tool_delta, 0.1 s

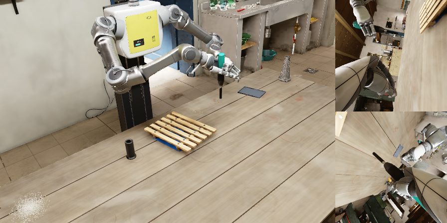R 261 558 1271, 86 24 -44, 30 47 83, 0, tips 25 83 119, 25 77 90, 6 49 77, -12 46 76. L 346 701 1514, 68 66 -30, 8 35 93, 0, tips 19 -44 121, 20 -57 122, 7 -49 68, -11 -47 60. Base. Camera 876, -4 50 87, 100 7 0

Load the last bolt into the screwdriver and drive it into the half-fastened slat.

R480500504500500500500t503513490i500497498m500500497r500501497 L510478501511493514500t498493496i501506497m500501501r500500500 B500500500
